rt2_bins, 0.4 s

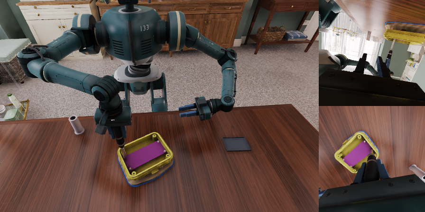R 507 -54 964, 0 0 -100, 0 -100 0, 30. L 346 212 900, -1 -98 -18, 100 -1 0, 30. Base. Camera 897 65 1462, -73 6 -68, 8 100 0

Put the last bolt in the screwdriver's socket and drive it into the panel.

0 128 128 127 128 128 128 255 128 128 128 128 128 128 186 128 128 128
